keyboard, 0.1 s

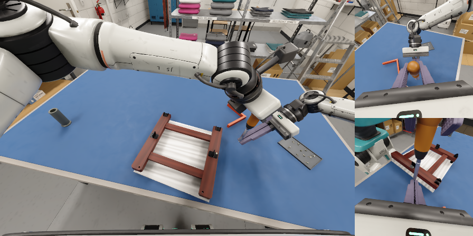R 263 448 271, -75 63 -20, -26 1 97, 2. L 262 288 274, 66 70 25, 36 -1 -93, 35. Base. Camera 545, 0 75 66, 100 0 0

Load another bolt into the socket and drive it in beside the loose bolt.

R> z15 L> x35
